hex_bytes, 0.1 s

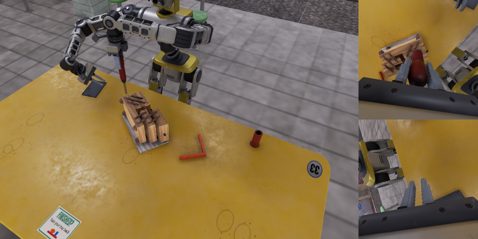R -447 893 1133, 66 73 19, -50 61 -62, 14. L -273 657 968, -2 100 0, 14 1 99, 34. Base. Camera 1008, 0 73 68, 100 0 0

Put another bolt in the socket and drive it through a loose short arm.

79D85B7E073B7C193DDEF800800800800800800FF2800800800
